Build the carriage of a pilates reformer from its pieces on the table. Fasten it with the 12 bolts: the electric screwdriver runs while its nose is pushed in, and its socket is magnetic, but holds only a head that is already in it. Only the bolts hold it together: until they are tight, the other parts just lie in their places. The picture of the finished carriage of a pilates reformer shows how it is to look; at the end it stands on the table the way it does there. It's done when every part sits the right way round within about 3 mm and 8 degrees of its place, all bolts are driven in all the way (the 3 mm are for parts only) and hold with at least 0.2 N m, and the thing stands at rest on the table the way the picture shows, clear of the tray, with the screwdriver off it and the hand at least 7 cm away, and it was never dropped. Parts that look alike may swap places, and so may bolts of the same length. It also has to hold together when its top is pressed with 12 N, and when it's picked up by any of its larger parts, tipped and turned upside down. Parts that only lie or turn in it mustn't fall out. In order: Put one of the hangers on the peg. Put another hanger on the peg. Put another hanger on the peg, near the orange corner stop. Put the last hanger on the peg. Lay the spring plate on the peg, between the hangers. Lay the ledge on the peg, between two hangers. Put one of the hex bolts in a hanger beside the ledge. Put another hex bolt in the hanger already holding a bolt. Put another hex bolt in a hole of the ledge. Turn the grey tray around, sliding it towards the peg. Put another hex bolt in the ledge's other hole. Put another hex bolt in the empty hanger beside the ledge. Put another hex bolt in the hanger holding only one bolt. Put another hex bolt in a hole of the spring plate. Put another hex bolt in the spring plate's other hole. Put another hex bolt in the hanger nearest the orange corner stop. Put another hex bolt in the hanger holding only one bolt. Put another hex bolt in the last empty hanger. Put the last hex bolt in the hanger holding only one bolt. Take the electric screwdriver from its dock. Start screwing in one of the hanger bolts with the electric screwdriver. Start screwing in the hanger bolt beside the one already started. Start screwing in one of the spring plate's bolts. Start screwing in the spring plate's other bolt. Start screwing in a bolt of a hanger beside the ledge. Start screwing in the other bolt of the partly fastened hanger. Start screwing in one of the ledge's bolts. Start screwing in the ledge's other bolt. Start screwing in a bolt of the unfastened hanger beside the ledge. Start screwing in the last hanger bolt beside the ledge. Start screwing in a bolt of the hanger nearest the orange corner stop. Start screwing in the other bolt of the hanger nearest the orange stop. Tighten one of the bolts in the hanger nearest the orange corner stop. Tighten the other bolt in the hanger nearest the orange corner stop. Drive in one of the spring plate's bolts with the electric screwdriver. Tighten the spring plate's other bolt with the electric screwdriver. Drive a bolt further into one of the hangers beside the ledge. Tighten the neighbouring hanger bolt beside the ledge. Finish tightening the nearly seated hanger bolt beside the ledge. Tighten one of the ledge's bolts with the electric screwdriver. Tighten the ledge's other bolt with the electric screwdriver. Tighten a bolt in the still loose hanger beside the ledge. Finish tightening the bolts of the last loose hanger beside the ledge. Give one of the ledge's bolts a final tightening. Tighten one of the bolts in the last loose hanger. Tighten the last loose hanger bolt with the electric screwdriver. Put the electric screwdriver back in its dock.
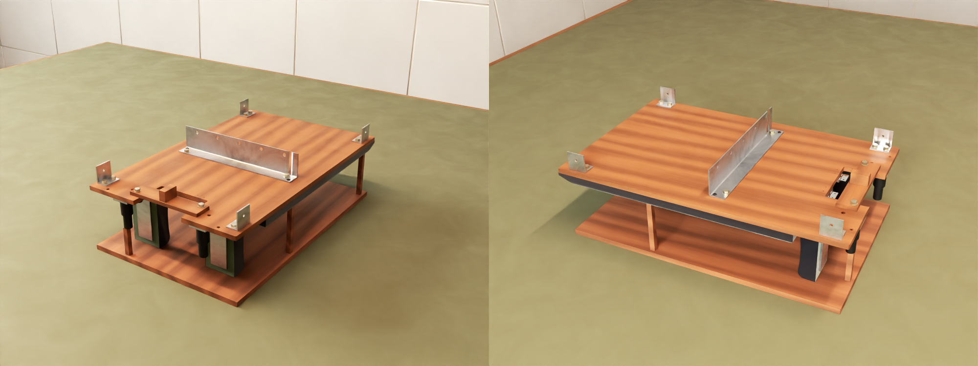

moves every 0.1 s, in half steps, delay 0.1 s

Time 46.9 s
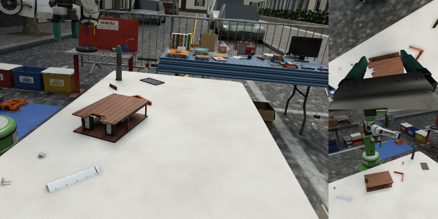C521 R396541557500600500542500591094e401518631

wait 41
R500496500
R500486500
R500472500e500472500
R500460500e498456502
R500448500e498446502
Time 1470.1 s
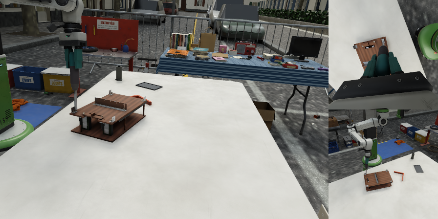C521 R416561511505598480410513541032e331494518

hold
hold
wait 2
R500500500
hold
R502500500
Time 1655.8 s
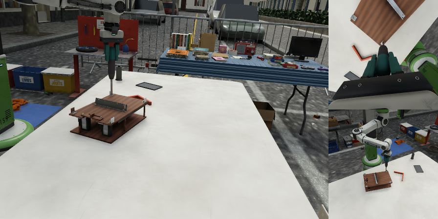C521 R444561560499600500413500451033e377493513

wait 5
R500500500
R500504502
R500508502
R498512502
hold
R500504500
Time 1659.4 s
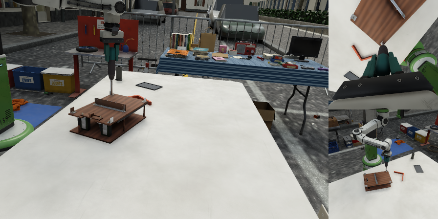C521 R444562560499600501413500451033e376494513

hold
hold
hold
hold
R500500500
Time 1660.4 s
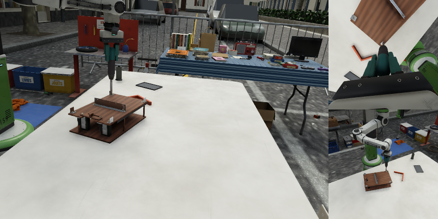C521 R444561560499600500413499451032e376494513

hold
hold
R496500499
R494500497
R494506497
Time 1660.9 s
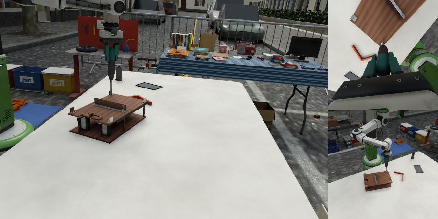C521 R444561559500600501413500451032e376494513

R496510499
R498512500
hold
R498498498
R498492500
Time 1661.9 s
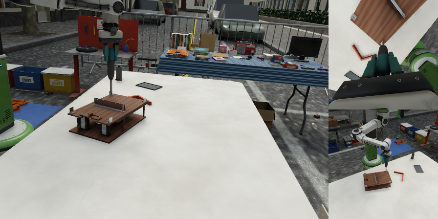C521 R443562560500600502413501451033e375494513

hold
hold
hold
hold
hold
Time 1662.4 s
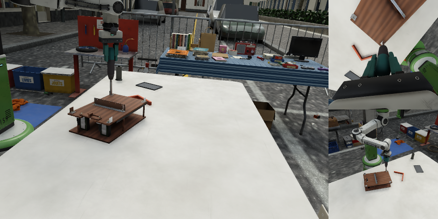C521 R443562560500600502413501451033e375494513

hold
hold
hold
R500498500
R502500500
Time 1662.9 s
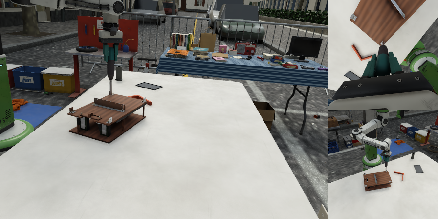C521 R443562560500600502413501451033e375494513

R502504498
R500510498
R500512498
hold
R500502500
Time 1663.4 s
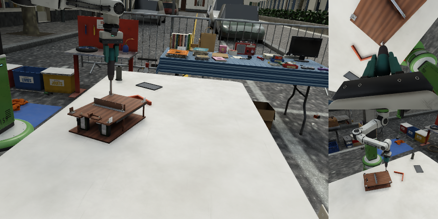C521 R443562559499600501413500451033e376494513

R500496500
R500494500
R500496500
hold
hold
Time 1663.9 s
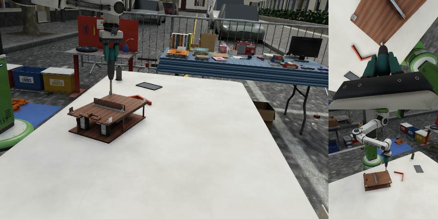C521 R443562559499600501413500451033e376494513

hold
R500500500
hold
hold
hold
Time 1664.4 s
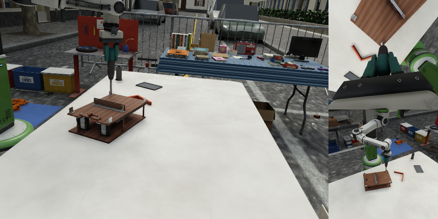C521 R444562559499600501413500451033e376494513

hold
hold
hold
hold
hold
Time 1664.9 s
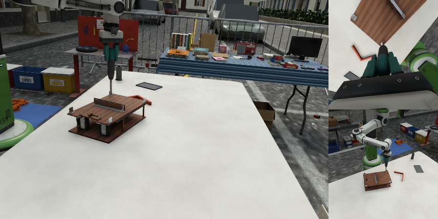C521 R444562559499600501413500451033e376494513

hold
R500502500
R500506500
R500512500
hold
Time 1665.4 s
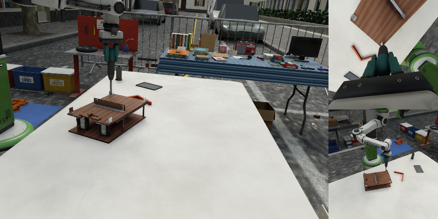C521 R444562559499600501413500451033e376494513

R498504500
R498496500
R500492500
R500494500
hold
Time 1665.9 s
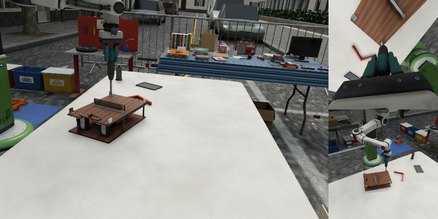C521 R444562559499600501413500451033e375494513

hold
hold
hold
hold
hold
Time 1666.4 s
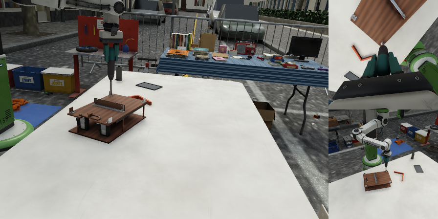C521 R443562559499600501413500451033e375494513

R500498500
hold
hold
hold
hold
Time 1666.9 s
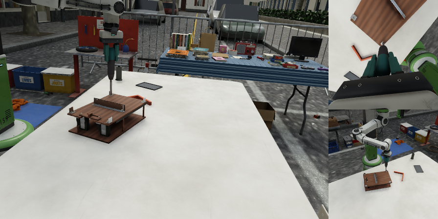C521 R444562559499600501413500451033e376494513

hold
hold
R498500500
R498504500
R500508500
R500510500
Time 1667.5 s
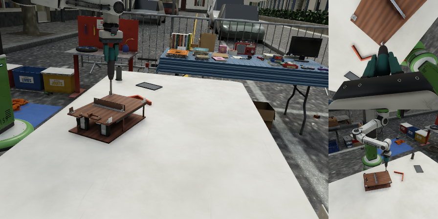C521 R443562559500600501413500451033e375494513

R500508500
R500502500
R498494500
R498492502
hold
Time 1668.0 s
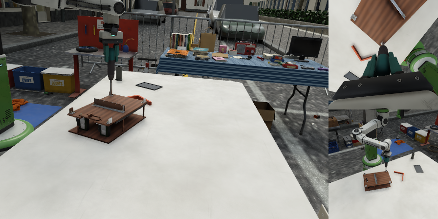C521 R443562559500600501413500451033e375494513

R500494500500500502500
hold
R498496500
hold
hold
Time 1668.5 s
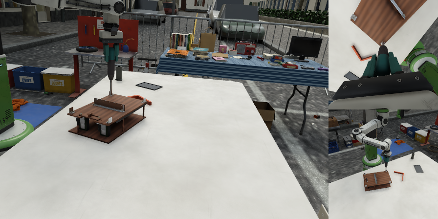C521 R443562559500600501413500451033e375494513

R500498500
hold
hold
hold
hold
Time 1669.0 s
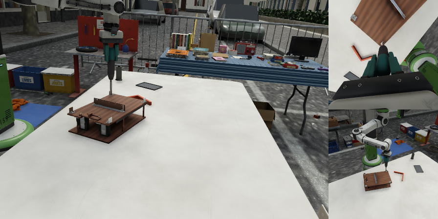C521 R444562559499600501413500451033e376494513

hold
R498496500
R498494500
R500490500
R500486500
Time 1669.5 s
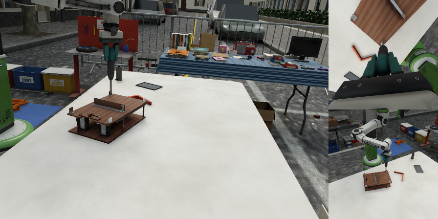C521 R443562559499600501413500451033e375494513

R502486500
hold
hold
hold
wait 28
R500492500
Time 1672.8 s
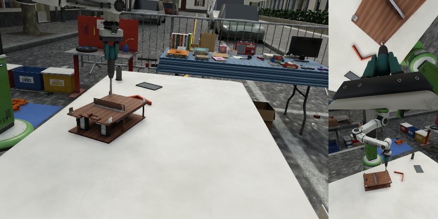C521 R444560559499600501413499451033e376493513

R500486500
R500480500
R502476500
R501476504
R500478512
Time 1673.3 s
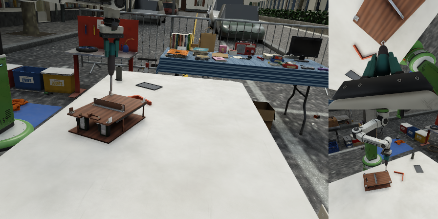C521 R444556559499600501413499451033e376491513

R498486522
R497496528
R496504526
R497508520
R498506512502500500500
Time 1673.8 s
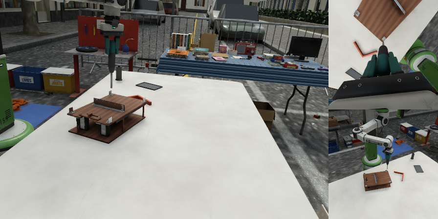C521 R443555565499600500413499451033e379490513

hold
R500498502
hold
hold
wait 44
R503496492
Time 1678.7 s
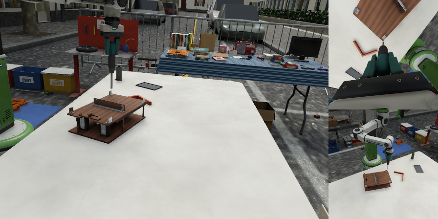C521 R443556566499600501413500451033e380491514

R508498479498500498500
R510502475
R505508485
R501512496
R496516499
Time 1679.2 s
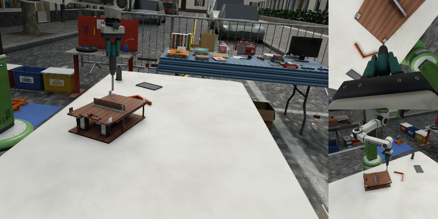C521 R445557562500600501413500451033e379491513

R496514501
R498508500
R500504500
R500502500
hold
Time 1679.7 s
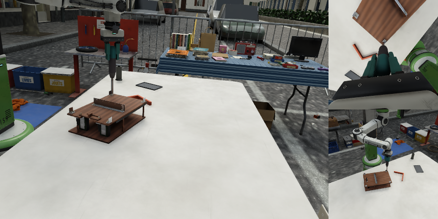C521 R444561562500600501413500451033e378493514

R500500500
hold
hold
hold
hold
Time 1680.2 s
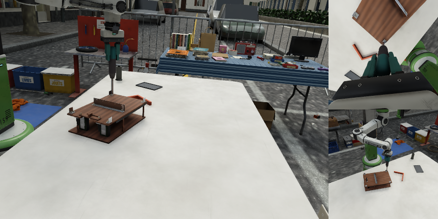C521 R444561562500600501413500451033e378493514

hold
hold
hold
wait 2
R500500500
hold
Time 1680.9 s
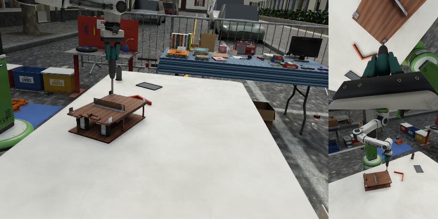C521 R444561562500600501413500451033e378493514

hold
hold
hold
hold
hold
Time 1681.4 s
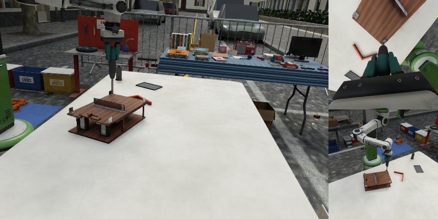C521 R444561562500600501413500451033e378493514

hold
R500500500500518500500
R500500500500554500500e495522503
R498498500500582500500
R498498502500592500500
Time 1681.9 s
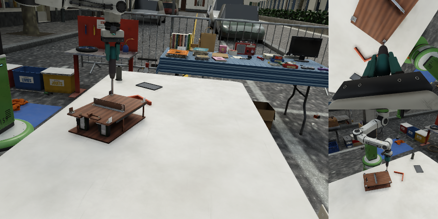C521 R445561562500600500405500468033e378495514

R499500504500558500500
R500500502500484500500
R500498502500428500500
R498498500502410500500
R498498500502406500500
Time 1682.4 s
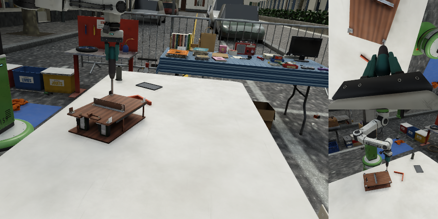C521 R444561562500600500401500484033e378496514

R498498498500406500500
R500498498500408500500
R502498500500408502500e508486499
R500498500500442502500
R498498500500514500500
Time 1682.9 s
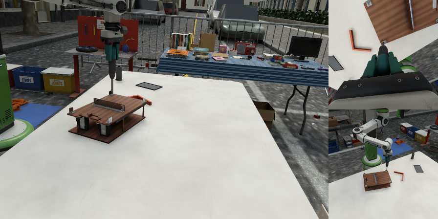C521 R445561562500600501449500414033e379490513

R498498500500572500500
R498498500500592502500
R498498500500576502500
R498498500500538500500
hold
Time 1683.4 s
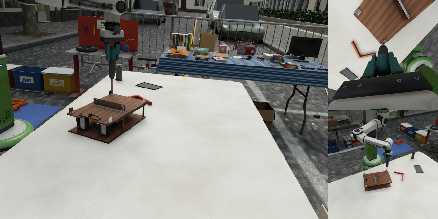C521 R444561562500600501415500447033e378493514

hold
R500498500500500502500
hold
hold
hold
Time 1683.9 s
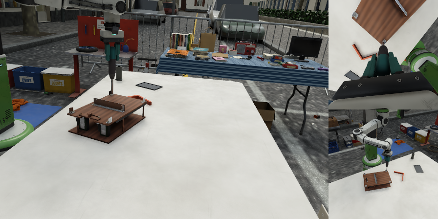C521 R444561562500600501413500451033e378494514

hold
hold
hold
R500498500
hold
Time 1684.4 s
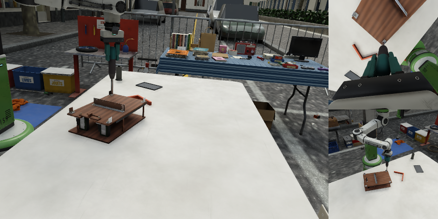C521 R444561562500600501413500451033e378494514

hold
hold
hold
hold
hold
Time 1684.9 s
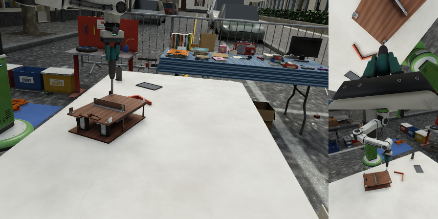C521 R444562562500600501413500451033e378494514

hold
hold
R500498502
hold
hold
R498498500
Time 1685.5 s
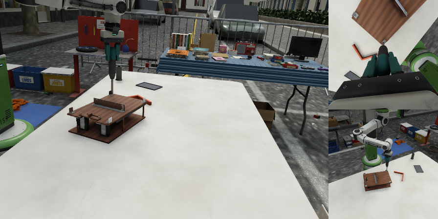C521 R444562562500600500413500451033e378494514

hold
hold
hold
hold
hold
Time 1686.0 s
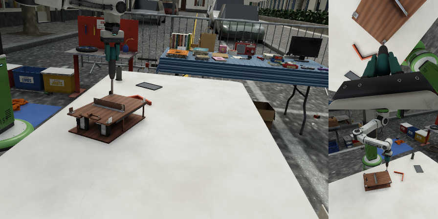C521 R444562562500600500413500451033e378494514

R500500500
hold
R500506502
R500510502
R500510502
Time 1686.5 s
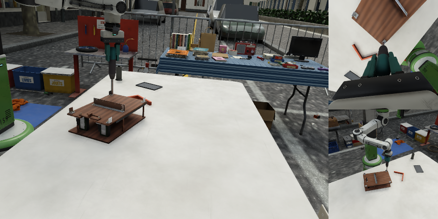C521 R444562562500600500413500451033e378494514

R500506500
R500498500
R500492500
R500492500
hold
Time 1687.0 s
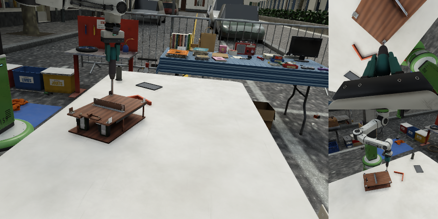C521 R445562562499600500413499451033e379494514

hold
hold
R498496500
hold
hold
hold
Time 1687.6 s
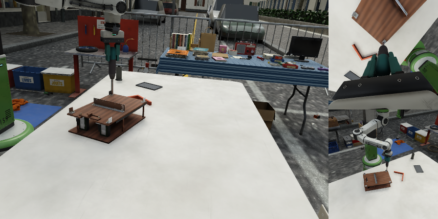C521 R444562562500600500413500451033e378494514

hold
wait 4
R500498502
R500500500
R500504500
R500510500
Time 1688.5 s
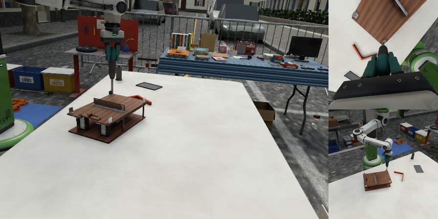C521 R444562562499600500413500451033e378494514

R500514500
hold
R500504500
R500494500
R500492500
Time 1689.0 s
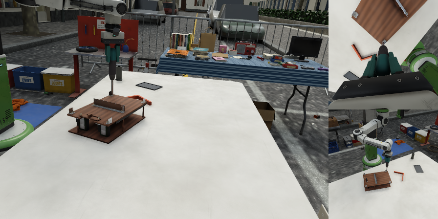C521 R445563562499600500413499450032e379494514

hold
R500496502
hold
hold
hold
